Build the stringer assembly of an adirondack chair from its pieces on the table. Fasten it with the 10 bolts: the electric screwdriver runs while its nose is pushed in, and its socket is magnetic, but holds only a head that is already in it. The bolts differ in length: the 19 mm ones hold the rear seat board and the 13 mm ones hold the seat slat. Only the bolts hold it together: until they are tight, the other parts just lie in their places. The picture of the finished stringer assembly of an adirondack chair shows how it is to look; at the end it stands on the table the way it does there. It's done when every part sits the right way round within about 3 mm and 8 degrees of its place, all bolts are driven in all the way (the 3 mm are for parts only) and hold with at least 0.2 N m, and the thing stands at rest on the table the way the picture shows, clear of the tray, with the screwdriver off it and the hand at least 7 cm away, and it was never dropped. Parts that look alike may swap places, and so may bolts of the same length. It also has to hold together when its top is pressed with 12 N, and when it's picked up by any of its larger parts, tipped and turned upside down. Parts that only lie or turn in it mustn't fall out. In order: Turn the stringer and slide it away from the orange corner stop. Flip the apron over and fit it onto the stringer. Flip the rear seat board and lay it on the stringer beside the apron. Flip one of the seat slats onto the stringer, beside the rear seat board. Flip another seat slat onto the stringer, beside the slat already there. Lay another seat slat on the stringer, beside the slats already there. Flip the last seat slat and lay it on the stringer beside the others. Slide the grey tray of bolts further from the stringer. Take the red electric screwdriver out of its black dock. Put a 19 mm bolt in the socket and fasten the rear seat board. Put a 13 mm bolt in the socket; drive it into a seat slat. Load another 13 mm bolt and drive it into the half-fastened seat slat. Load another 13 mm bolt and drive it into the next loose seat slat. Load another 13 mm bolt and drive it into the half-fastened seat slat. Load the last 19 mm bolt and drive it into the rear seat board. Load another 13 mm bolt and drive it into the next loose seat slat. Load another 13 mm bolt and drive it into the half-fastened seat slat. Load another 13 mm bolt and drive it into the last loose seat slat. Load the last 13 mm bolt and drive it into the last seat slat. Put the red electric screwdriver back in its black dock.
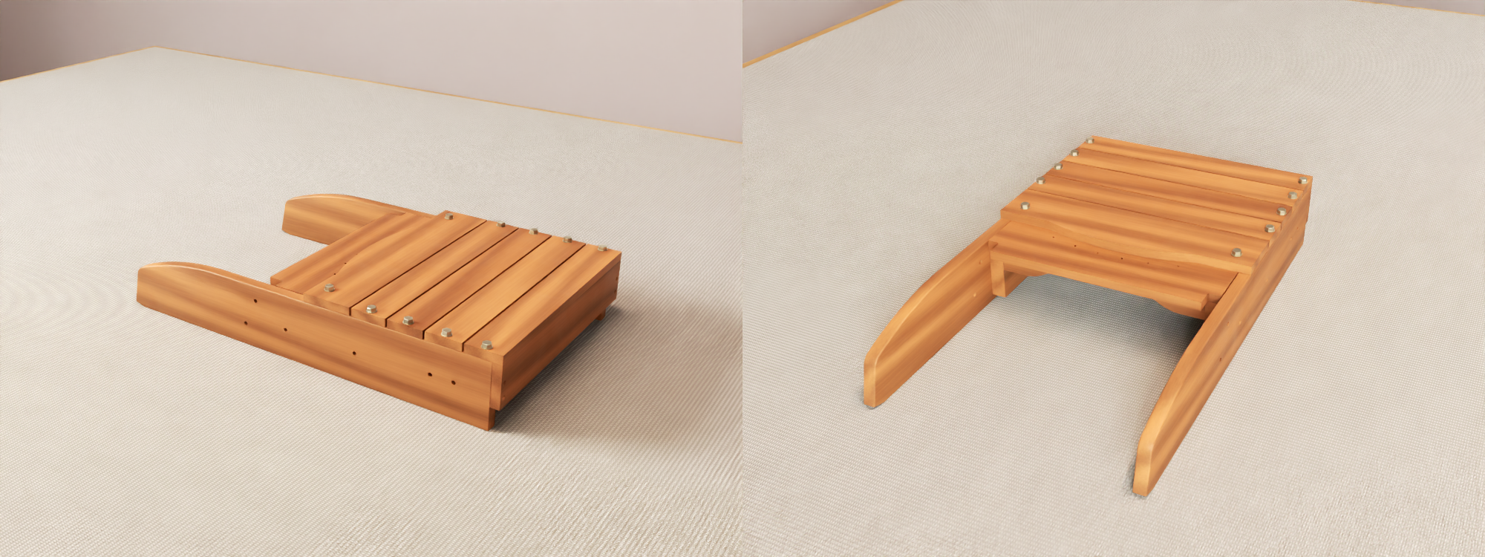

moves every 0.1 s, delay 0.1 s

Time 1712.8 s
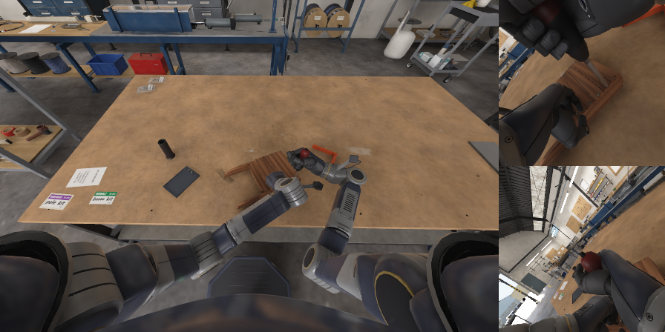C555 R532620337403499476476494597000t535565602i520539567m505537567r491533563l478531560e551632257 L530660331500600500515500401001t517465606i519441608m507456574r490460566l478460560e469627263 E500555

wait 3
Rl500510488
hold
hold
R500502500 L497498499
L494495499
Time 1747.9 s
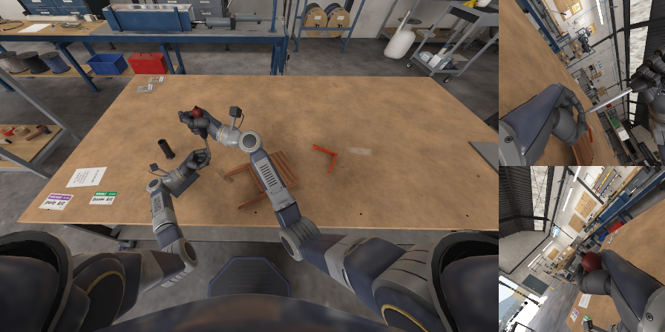C555 R444587347403498476476495597000t534566601i520539567m505538567r490533563l478531560e536624273 L461634352598480501501500400000t517459606i519447608m507455563r490457556l478458551e450631259 E500555

R500503499 L501498499
R500504498
R499504498
R499504498t500502499 L501497499501500500500
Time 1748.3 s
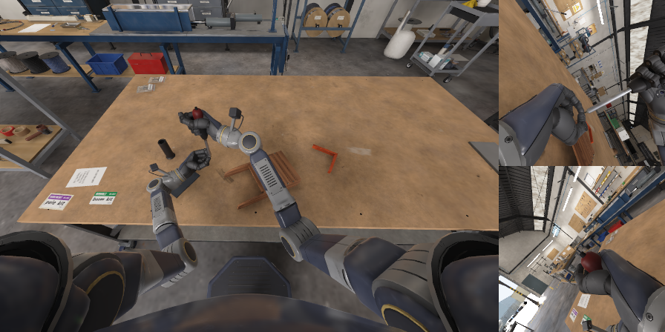C555 R444587347403499476476495597000t534565602i520539567m505538567r490533563l478531560e536625273 L461634352598480501501499400000t517459606i519447608m507455563r490457556l478458551e450631259 E500555

hold
R500503498r499509492
Rt499502499
hold
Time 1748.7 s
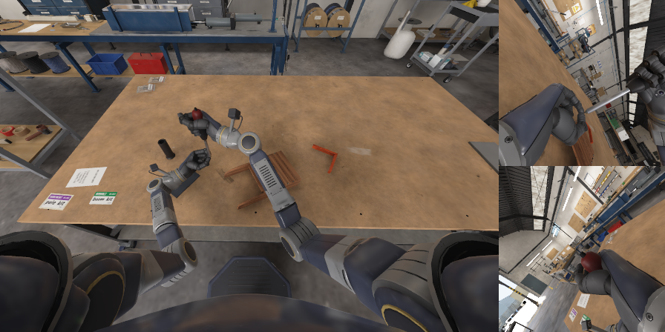C555 R444588347403499476476495597000t535565602i520539567m505538567r490533563l478531560e536624273 L461634352598480501501500400000t516459606i519447608m507455563r490457556l478458551e450631259 E500555

hold
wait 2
R500503498
R500504497
R500505497
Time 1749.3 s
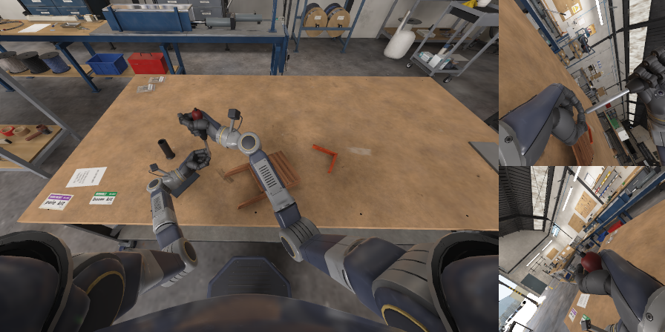C555 R444588347403499476476494597000t535565602i520539567m505538567r491533563l478531560e536625273 L461634352598480501501500400000t516459606i519447608m507455563r490457556l478458551e450631259 E500555

R499506497
R499506497
R500505497
hold
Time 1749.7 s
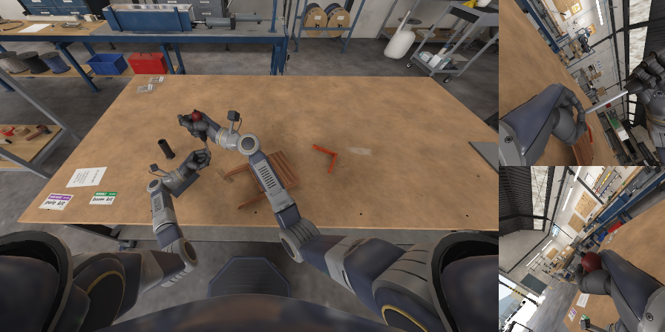C555 R443589347403500476476494597000t535565602i520539567m505538567r491533563l478531560e536625273 L461634352598480501501500400000t516459606i519447608m507455563r490457556l478458551e450631259 E500555

hold
hold
hold
Rr500509493
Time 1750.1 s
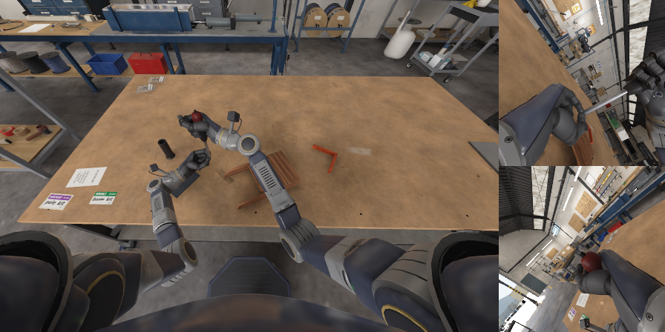C555 R443590347403500476476494597000t535565602i520539567m505538567r491533563l478531560e536625273 L461634352598480501501500400000t517459606i519447608m507455563r490457556l478458551e450631259 E500555

R501501498m501507491 Li503515490
R502499498
R502498498 L501498499500500500500
R502498498i501507490r499509492
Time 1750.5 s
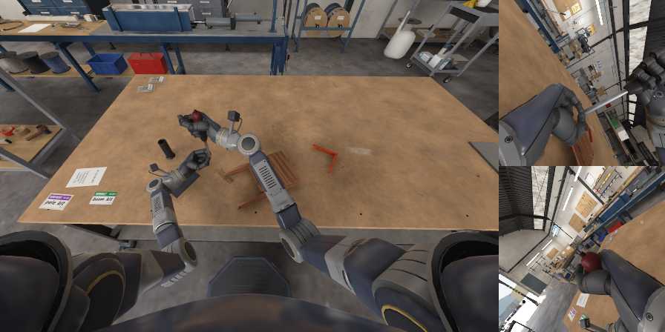C555 R444589347403500476476494597000t535565602i520539567m506538567r491533563l478531560e536625273 L461634352598480501501500400000t517459606i519447608m507455563r490457556l478458551e450631259 E500555

R502499499m500506491
R502499499m499506491l500510488
Rr498509492
hold
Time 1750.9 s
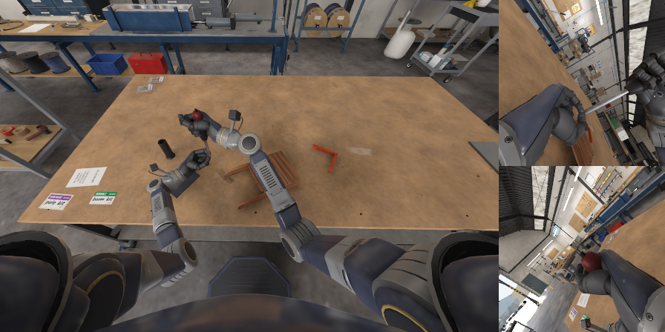C555 R444589347403499476476494597000t535565602i520539567m506538567r491533563l478531560e536625273 L461633352598480501501500400000t517459606i519447608m507455563r490457556l478458551e450631259 E500555

hold
Rl500509489 Lt502486491i502513491
Lt502489493i502510493
Lt501491495i501508495
Rt499503498 Lt501493496i501507496
